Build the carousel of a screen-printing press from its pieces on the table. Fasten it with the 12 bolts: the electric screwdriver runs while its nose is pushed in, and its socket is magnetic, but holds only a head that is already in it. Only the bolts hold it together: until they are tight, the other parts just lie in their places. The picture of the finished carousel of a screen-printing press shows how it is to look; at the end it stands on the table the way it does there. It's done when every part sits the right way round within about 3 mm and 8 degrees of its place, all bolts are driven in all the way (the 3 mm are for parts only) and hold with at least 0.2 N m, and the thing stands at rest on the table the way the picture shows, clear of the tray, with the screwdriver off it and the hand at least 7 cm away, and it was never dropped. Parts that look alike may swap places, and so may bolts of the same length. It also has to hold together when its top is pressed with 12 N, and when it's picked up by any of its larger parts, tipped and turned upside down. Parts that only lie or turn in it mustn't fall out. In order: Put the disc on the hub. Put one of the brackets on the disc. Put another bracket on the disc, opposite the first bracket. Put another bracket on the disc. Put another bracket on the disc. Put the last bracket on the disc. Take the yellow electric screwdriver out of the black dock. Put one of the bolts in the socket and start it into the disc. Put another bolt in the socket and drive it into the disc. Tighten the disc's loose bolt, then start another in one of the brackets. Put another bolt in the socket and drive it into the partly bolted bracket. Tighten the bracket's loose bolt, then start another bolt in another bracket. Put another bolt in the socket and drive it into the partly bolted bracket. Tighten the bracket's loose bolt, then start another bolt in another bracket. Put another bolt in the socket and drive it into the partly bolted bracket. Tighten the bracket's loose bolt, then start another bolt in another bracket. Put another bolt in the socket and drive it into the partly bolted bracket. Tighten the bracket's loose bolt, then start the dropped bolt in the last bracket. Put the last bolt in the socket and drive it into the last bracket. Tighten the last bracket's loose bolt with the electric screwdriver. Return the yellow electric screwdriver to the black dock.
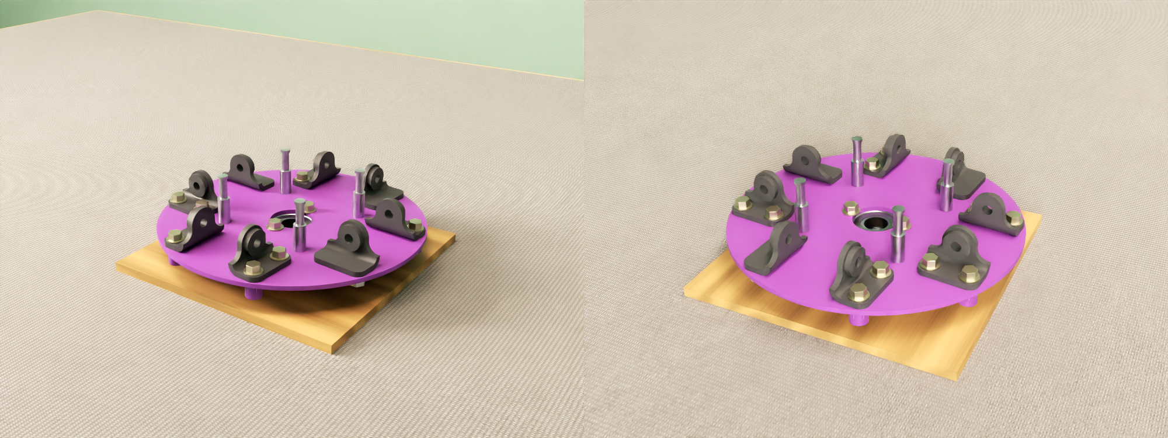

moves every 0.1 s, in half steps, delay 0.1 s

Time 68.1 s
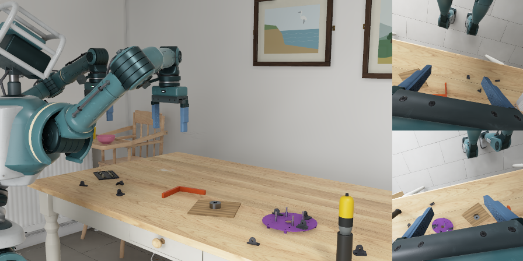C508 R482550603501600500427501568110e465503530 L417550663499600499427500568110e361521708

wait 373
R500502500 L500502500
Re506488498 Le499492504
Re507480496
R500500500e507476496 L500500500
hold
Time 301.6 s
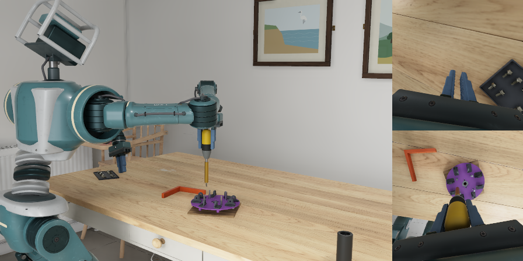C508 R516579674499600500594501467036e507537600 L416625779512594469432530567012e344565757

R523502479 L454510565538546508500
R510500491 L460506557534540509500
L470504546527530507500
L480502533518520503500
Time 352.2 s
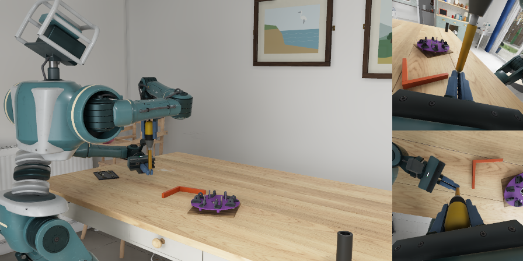C508 R455577724499600500595501467035e488536657 L456612723544520413411500455004e363589741

hold
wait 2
L500496500
L499494498
L499492498
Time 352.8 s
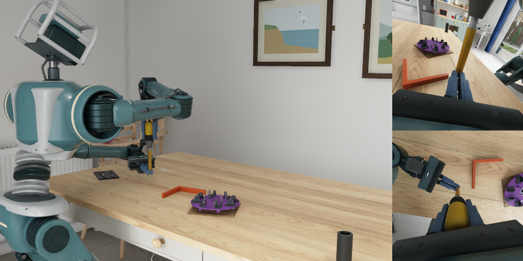C508 R455577724499600501595501467035e488536657 L456612723544521413411500455004e363589741

hold
hold
hold
hold
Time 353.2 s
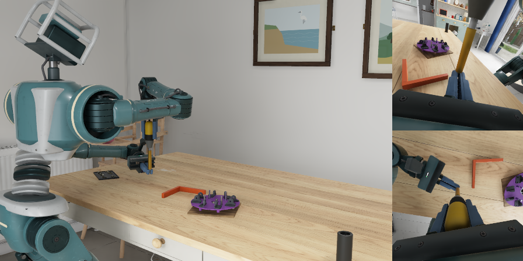C508 R455577724499600500595501467035e488536657 L456611723544521413411500455004e363589741

L500496500
hold
hold
hold
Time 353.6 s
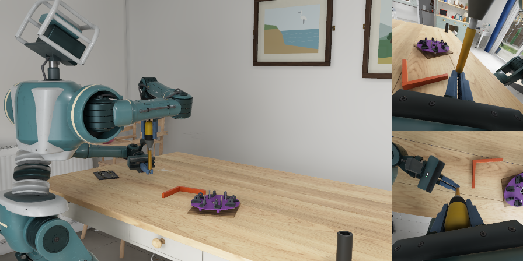C508 R455577723499600500595501467035e488536657 L456611723544521413411500455004e363589741

hold
hold
hold
hold
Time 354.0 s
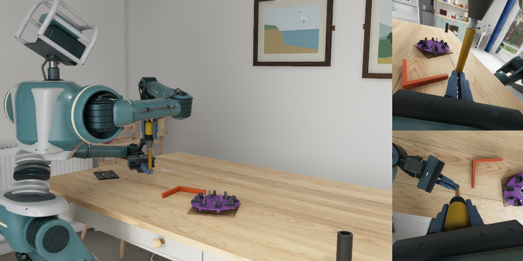C508 R455577723499600500595501467035e488536657 L456611723544521413411500455004e363589741

hold
hold
hold
hold
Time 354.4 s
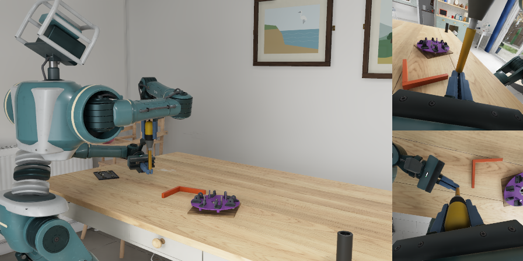C508 R455577723499600500595501468035e488536657 L456611723544521413411500455004e363589741

hold
hold
hold
hold
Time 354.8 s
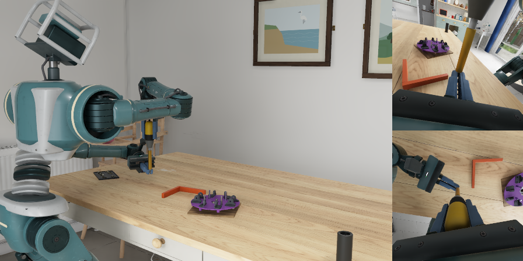C508 R455577723499600500595501467035e488536657 L456611723544521413411500455003e363589741

hold
hold
hold
hold
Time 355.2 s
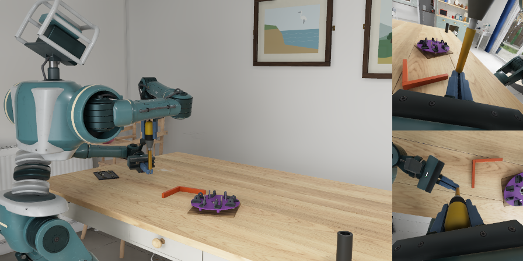C508 R455577723499600500594501467035e488536657 L456611723544521413411500455003e363589741

hold
L500498500498500501515
hold
hold
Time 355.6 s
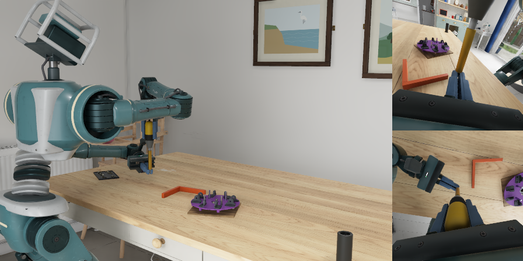C508 R455577723499600500594501467035e488536657 L456611723544520413411499455014e363589741

hold
R500494500 L495504505
R500476500 L491504519
R507466490e507472490 L484506532504502499494
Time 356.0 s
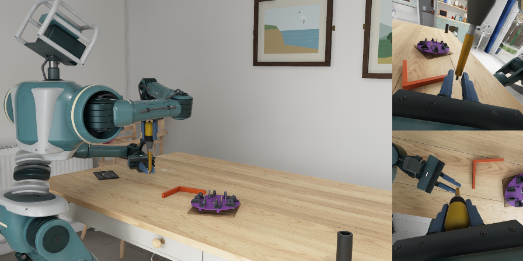C508 R455576724499600501594501467035e488536657 L455611725544520412411499455018e363589741

R527474465 L476508540511504495500
R550490442 L468512549523506491500
R567502429 L461516561535512486500
R574506425 L453520568548518480500
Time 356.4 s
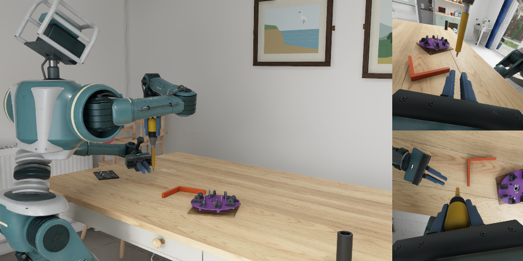C508 R464573713499600501594501467035e496534646 L449613735541531414409512460012e361585744

R576506422 L448522571554520478500
R573506421 L446522572554522478500
R571506421 L451518574553526481500
R575504420 L450516579553530483500
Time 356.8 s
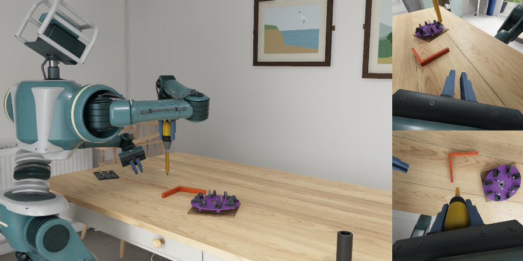C508 R480575696499600501594501467035e505536626 L438618751535557425409538486012e356579750

R573502421 L449516577552532485500
R573500421 L445518578550534486500
R569502422 L447516578549536488500
R570506424 L445516578549540490500
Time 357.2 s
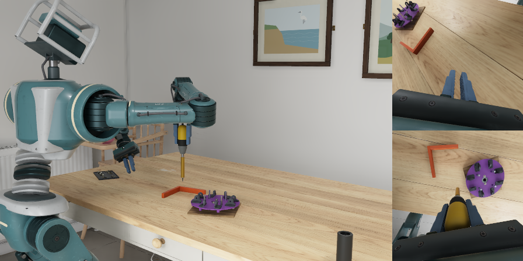C508 R494576681499600501595501467035e508538606 L428621765527576440413546519012e351573753

R571506428 L447516576546542493500e480472516
R573502429e491498426 L447516578545542498500
R576500430 L448516581544544500500
R576504430 L448516581542546502500
